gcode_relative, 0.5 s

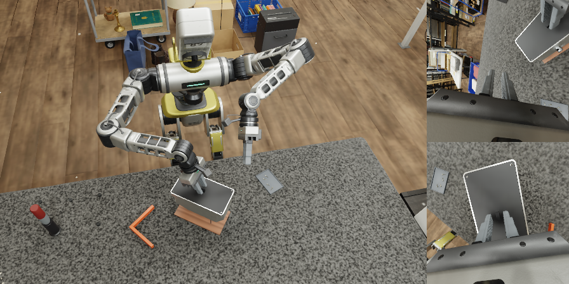R 518 -55 221, 21 27 -94, 80 -61 0, 24. L 526 106 367, 75 -18 -64, -65 2 -76, 16. Base. Camera 1125 -171 1316, -59 15 -79, 21 98 3

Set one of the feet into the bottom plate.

T1 G91 G1 X-31.0 Y-78.7 Z28.5 A1.3 B-0.8 C-0.9 S24.5
